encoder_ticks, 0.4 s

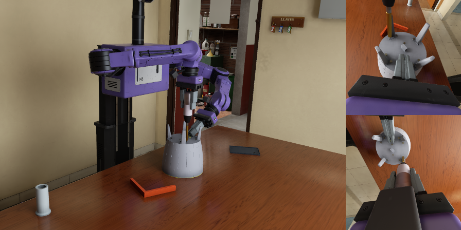R joints 101 46 90 100 59 118 103, 506 -184 300, 1 0 -100, 100 2 1, 35. L joints 72 26 89 87 109 49 -76, 474 -100 160, -15 -81 -57, -98 18 0, 2. Torso joints 772. Base. Camera 1288 -1297 619, -59 77 -26, 79 62 4
3197,2576,3067,3187,2715,3392,3219,35,2868,2345,3057,3040,3292,2607,1184,2,772,0,0,2048

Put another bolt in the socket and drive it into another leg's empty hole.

3194,2576,3067,3189,2714,3389,3223,25,2868,2343,3054,3038,3291,2607,1185,5,772,0,0,2048
